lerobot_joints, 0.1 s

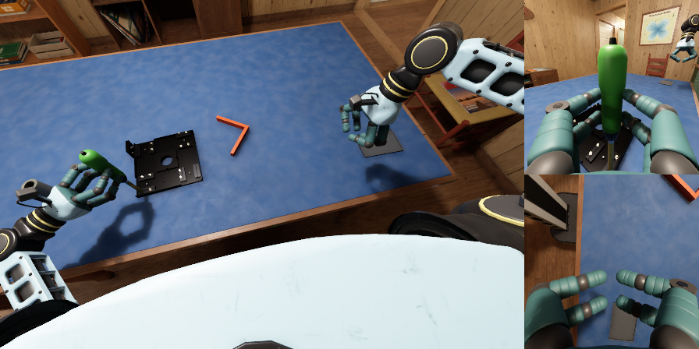R joints 41 88 -43 123 101 -82 28, 366 -303 951, -3 26 -97, 99 11 0, 9, tips 19 -13 109, 19 13 109, -19 13 109, -19 -13 109. L joints -16 12 36 103 109 -83 7, 415 303 930, 62 -78 1, -78 -62 0, 22, tips 19 19 130, 19 -19 130, -19 -19 131, -19 19 130. Torso joints 690. Base. Camera 112 -15 1369, 43 -10 -90, -22 -97 0
{"right_j1.pos": 41.2, "right_j2.pos": 88.0, "right_j3.pos": -43.2, "right_j4.pos": 123.4, "right_j5.pos": 100.8, "right_j6.pos": -81.9, "right_j7.pos": 27.6, "right_grip.pos": 8, "right_thumb_x.pos": 18.6, "right_thumb_y.pos": -12.6, "right_thumb_z.pos": 108.7, "right_index_x.pos": 18.6, "right_index_y.pos": 12.9, "right_index_z.pos": 109.0, "right_middle_x.pos": -18.6, "right_middle_y.pos": 12.9, "right_middle_z.pos": 109.1, "right_ring_x.pos": -18.6, "right_ring_y.pos": -12.9, "right_ring_z.pos": 109.0, "left_j1.pos": -15.6, "left_j2.pos": 12.3, "left_j3.pos": 36.1, "left_j4.pos": 103.1, "left_j5.pos": 108.9, "left_j6.pos": -82.6, "left_j7.pos": 7.0, "left_grip.pos": 20, "left_thumb_x.pos": 18.7, "left_thumb_y.pos": 19.5, "left_thumb_z.pos": 130.0, "left_index_x.pos": 18.6, "left_index_y.pos": -18.9, "left_index_z.pos": 130.3, "left_middle_x.pos": -18.6, "left_middle_y.pos": -19.0, "left_middle_z.pos": 130.8, "left_ring_x.pos": -18.6, "left_ring_y.pos": 19.2, "left_ring_z.pos": 130.4, "t1.pos": 689.9, "forward.pos": 0.0, "left.pos": 0.0, "turn_left.pos": 0.0}

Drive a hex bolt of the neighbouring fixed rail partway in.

{"right_j1.pos": 41.2, "right_j2.pos": 87.9, "right_j3.pos": -43.1, "right_j4.pos": 123.3, "right_j5.pos": 100.8, "right_j6.pos": -82.0, "right_j7.pos": 27.7, "right_grip.pos": 8, "right_thumb_x.pos": 18.6, "right_thumb_y.pos": -12.3, "right_thumb_z.pos": 108.7, "right_index_x.pos": 18.6, "right_index_y.pos": 12.3, "right_index_z.pos": 109.0, "right_middle_x.pos": -18.6, "right_middle_y.pos": 13.4, "right_middle_z.pos": 109.1, "right_ring_x.pos": -18.6, "right_ring_y.pos": -13.1, "right_ring_z.pos": 108.6, "left_j1.pos": -15.6, "left_j2.pos": 12.3, "left_j3.pos": 36.0, "left_j4.pos": 102.7, "left_j5.pos": 108.7, "left_j6.pos": -82.6, "left_j7.pos": 6.9, "left_grip.pos": 6, "left_thumb_x.pos": 18.6, "left_thumb_y.pos": -8.5, "left_thumb_z.pos": 116.5, "left_index_x.pos": 19.6, "left_index_y.pos": 19.7, "left_index_z.pos": 108.0, "left_middle_x.pos": -17.6, "left_middle_y.pos": 21.6, "left_middle_z.pos": 105.1, "left_ring_x.pos": -17.6, "left_ring_y.pos": -23.3, "left_ring_z.pos": 99.7, "t1.pos": 689.7, "forward.pos": 0.0, "left.pos": -0.2, "turn_left.pos": 0.0}
